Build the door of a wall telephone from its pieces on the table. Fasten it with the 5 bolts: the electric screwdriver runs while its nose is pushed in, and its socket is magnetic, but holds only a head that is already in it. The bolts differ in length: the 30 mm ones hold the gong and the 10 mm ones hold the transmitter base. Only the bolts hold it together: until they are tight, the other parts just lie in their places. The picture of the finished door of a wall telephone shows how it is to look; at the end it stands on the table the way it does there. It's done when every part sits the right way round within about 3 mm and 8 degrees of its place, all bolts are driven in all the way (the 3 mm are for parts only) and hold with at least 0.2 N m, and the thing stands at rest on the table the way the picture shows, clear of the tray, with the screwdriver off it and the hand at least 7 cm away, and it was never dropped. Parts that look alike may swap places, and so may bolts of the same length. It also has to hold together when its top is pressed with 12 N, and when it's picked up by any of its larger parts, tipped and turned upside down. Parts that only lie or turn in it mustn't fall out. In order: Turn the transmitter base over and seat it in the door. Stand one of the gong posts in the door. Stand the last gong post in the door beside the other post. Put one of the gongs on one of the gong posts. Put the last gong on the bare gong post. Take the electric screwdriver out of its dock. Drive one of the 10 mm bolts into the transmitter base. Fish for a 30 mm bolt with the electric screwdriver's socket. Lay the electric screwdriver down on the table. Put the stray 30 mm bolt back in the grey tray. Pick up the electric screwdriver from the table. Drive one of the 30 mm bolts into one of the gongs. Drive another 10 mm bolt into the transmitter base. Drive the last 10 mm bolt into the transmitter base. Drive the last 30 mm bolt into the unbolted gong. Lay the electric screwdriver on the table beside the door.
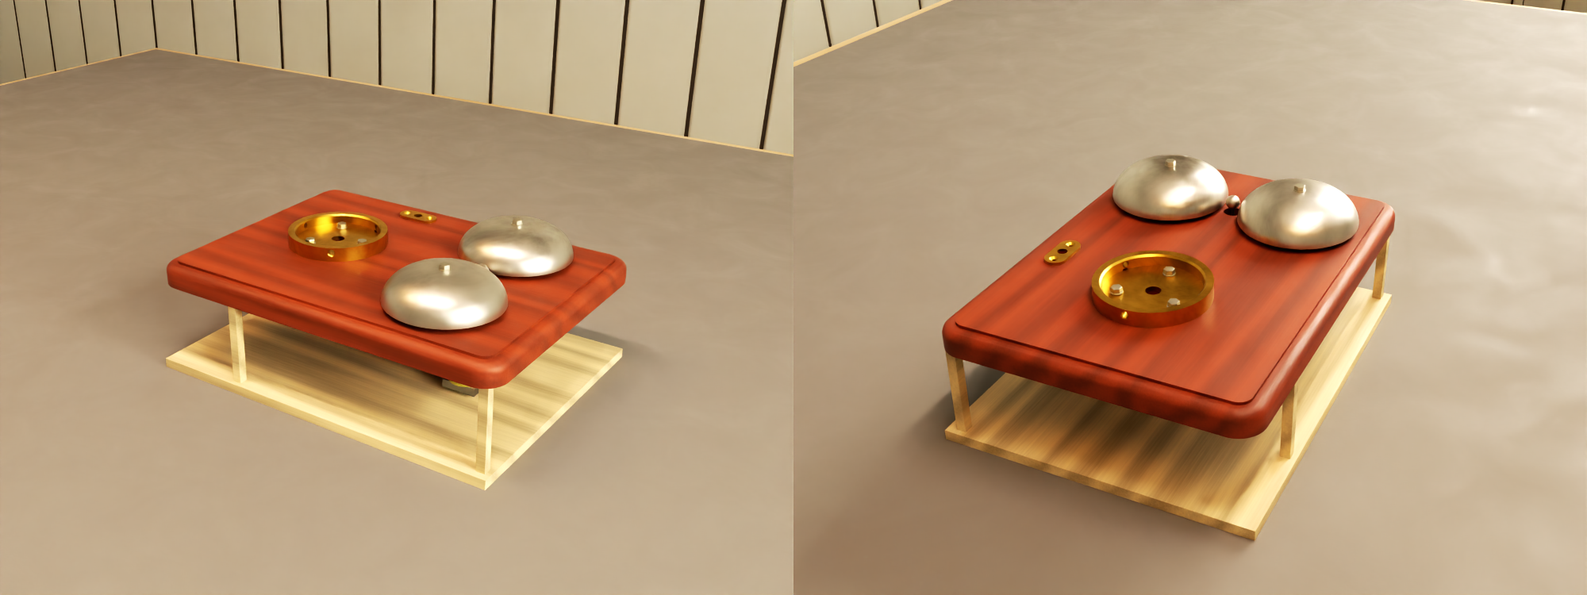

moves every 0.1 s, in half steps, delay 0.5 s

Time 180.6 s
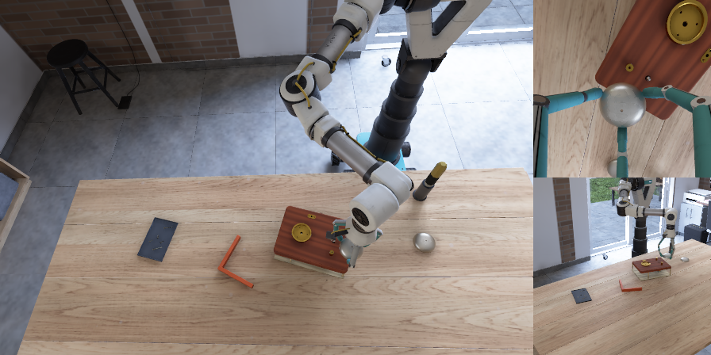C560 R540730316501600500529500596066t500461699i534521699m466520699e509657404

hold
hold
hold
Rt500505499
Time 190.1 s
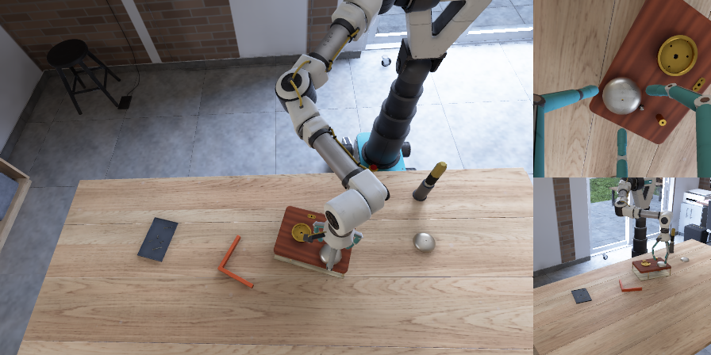C560 R528732316501600501531499595080t500454699i540523700m460523700e507657406

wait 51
R501498503
R501504503
R501512503
R501522503498500499500
R501528503t500502500i498498500m502499500
R501528503
R501524503m502499500
R504520502t500499500i500501500m501500500
R504514502t500499500i501501500
R503510503
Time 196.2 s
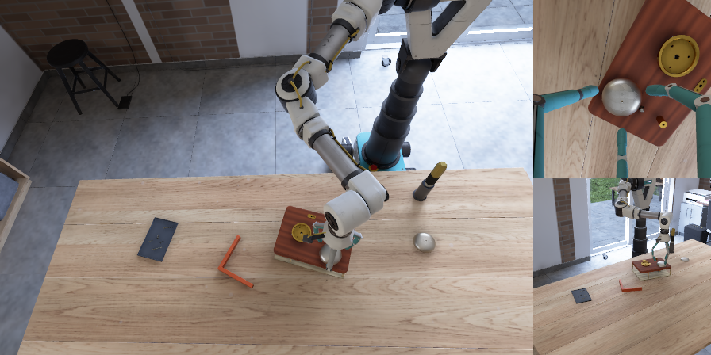C560 R528734316501600501531499595080t500454699i540523700m460523700e507658406

hold
hold
hold
hold
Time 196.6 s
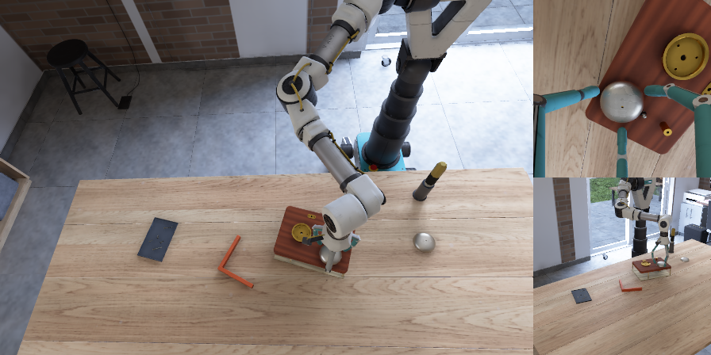C560 R528739316502600500531499595076t500456699i538522700m461522700e507660407

hold
hold
Rt500501500i499499500m501499500
Rt500502500i497498500m503498500
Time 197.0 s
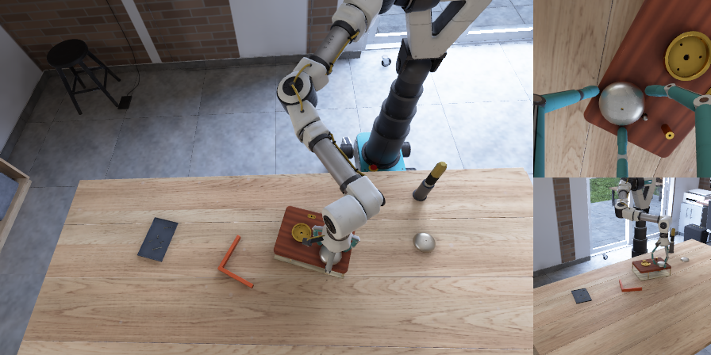C560 R528741316502600500531499595077t500455699i539523700m462523700e507660407

Rt500507499i492495499m508495499
Rt500507499i491495499m509495499
Rt500506499i493496499m507496499
Rt500506500i492496499m507496499
R502498501
Rm507496499
hold
Ri493495499
hold
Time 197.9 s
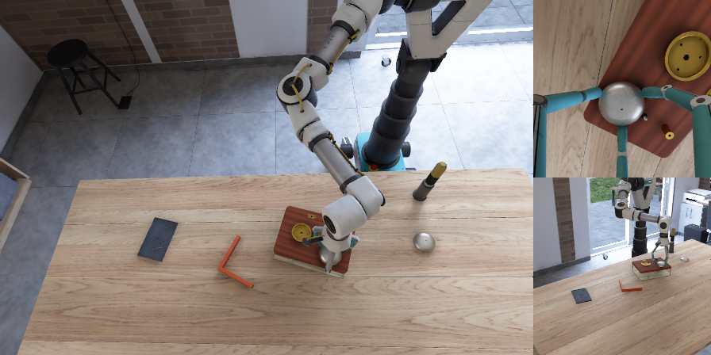C560 R528741316502600500531499595066t500460699i534520699m467519699e507660407

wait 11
R504494502
Ri492496499
R504492502
R505494502
Ri493496499
R505498504
R503500503
Rt500506499i493496499m508497499
